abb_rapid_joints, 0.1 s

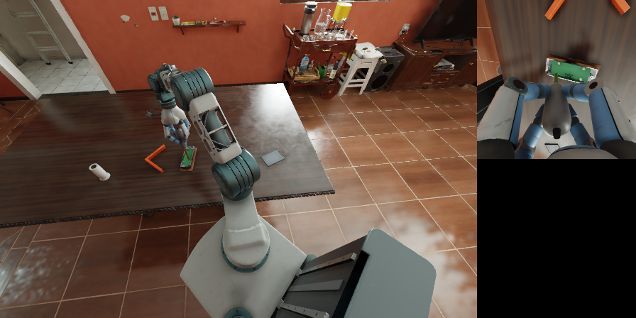R joints 38 -26 41 75 -16 79 88, 595 -150 173, -23 10 -97, 8 -99 -13, 27, tips 0 -24 156, 23 0 156, 0 22 156, -23 0 156. Torso joints 592. Base. Head -48 53. Camera -10 108 796, 40 -45 -80, -74 -67 0
MoveAbsJ [37.6,-25.9,41.1,74.7,-15.7,78.6,88.0], vmax, fine, tool0;
g_MoveTo 26.6;
Set_thumb [0.0,-23.9,156.1];
Set_index [23.4,0.0,156.4];
Set_middle [0.0,21.6,156.3];
Set_ring [-22.6,0.0,156.3];
Set_torso [591.9];
Set_base [0.0,0.0,0.0];
Set_head [-48.0,52.9];

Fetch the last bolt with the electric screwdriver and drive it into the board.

MoveAbsJ [37.3,-25.4,41.3,74.5,-16.0,78.6,88.5], vmax, fine, tool0;
g_MoveTo 12.0;
Set_thumb [-1.0,-1.0,144.0];
Set_index [-14.5,10.0,130.5];
Set_middle [-6.0,-17.4,129.3];
Set_ring [18.3,10.0,126.3];
Set_base [0.1,0.0,0.0];
Set_head [-47.9,52.9];
